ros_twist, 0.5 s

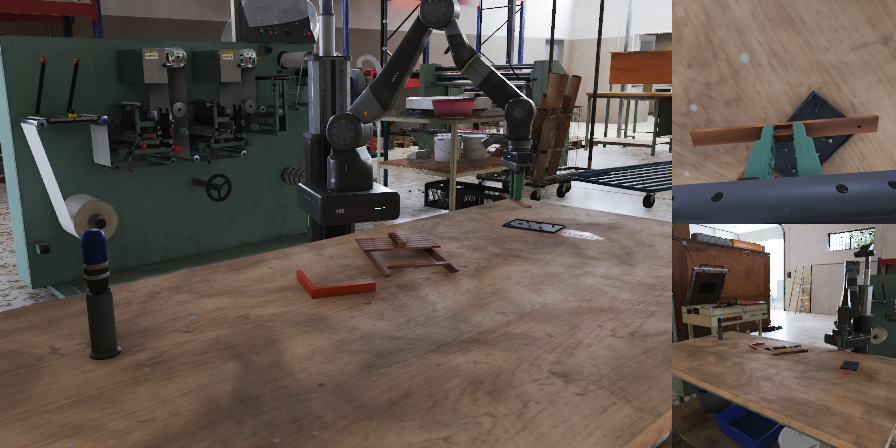R 440 352 100, 0 0 -100, -97 23 0, 17. Base. Camera 1902 -624 420, -93 29 -23, 30 95 -1

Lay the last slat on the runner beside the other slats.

twist: {linear: {x: 0.006, y: -0.231, z: 0.002}, angular: {x: 0.00, y: 0.00, z: -0.90}}
gripper: {position: 0.000}
cmd_vel: {linear: {x: 0.000, y: 0.000}, angular: {z: 0.000}}
